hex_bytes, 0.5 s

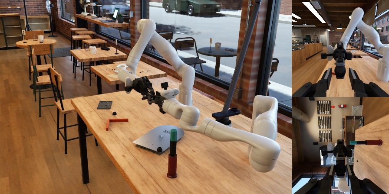R 23 506 1431, 45 1 -89, 0 100 1, 27. L 44 507 1390, -44 0 90, 90 0 44, 42. Camera 1576, 0 35 94, 100 0 0

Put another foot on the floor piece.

800800801800800800CAF80C802802800800800FFF
